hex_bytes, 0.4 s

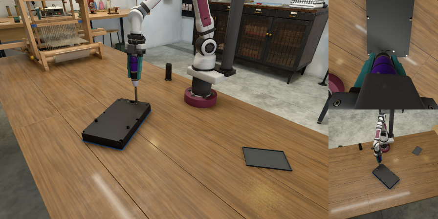R -129 354 874, -7 98 -19, -93 0 36, 35. Camera 538, 1 52 86, 100 -1 0

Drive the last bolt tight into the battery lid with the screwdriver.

80D810820800800800FFF
